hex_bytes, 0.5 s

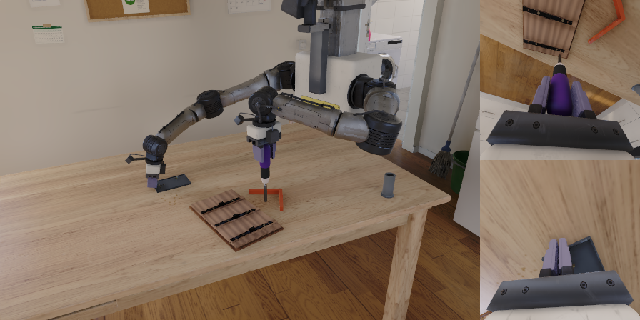R -396 740 1351, -20 98 -2, -13 0 99, 3. L 54 487 1048, -1 100 1, 79 0 61, 34. Base. Camera 763, -2 43 90, 100 4 0

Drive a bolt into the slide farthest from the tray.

7BA7A87F1800800800F33800800800800800800FC0800800800
